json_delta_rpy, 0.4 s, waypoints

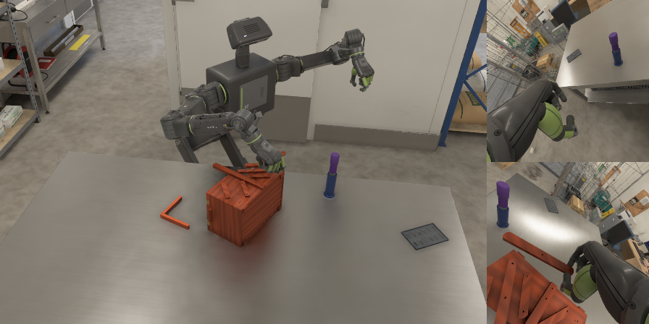R 551 -317 1023, 1 0 -100, 91 42 1, 4, tips 17 33 106, 18 61 107, 6 45 63, -10 43 56, -22 42 51. L 411 330 1077, 0 0 -100, -97 26 0, 18, tips 17 -24 106, 17 -70 107, 7 -44 74, -10 -40 66, -21 -39 59. Base. Camera 1519 -1284 2090, -60 52 -60, 65 76 1

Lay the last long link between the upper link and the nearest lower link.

{"right": {"position": {"x": -13.7, "y": -93.3, "z": -10.0}, "rotation": {"roll": -0.6, "pitch": -0.1, "yaw": 26.4}, "grip": 0.00, "thumb": {"thumb_x": 0.8, "thumb_y": 5.8, "thumb_z": -2.4}, "index": {"index_x": 1.1, "index_y": -5.9, "index_z": -3.0}, "middle": {"middle_x": 0.0, "middle_y": 0.0, "middle_z": -0.1}, "ring": {"ring_x": -0.1, "ring_y": 0.2, "ring_z": -0.1}, "little": {"little_x": 0.2, "little_y": 0.0, "little_z": 0.0}}, "left": {"rotation": {"roll": 0.3, "pitch": 0.0, "yaw": 0.5}, "thumb": {"thumb_x": 0.0, "thumb_y": 0.7, "thumb_z": 0.0}, "index": {"index_x": -0.4, "index_y": 0.0, "index_z": -0.1}, "middle": {"middle_x": 0.0, "middle_y": 0.0, "middle_z": 0.1}, "ring": {"ring_x": 0.0, "ring_y": 0.0, "ring_z": 0.1}, "little": {"little_x": -0.1, "little_y": 0.2, "little_z": -0.8}}, "base": {"forward": 0.0, "left": -0.1, "turn_left": 0.0}}
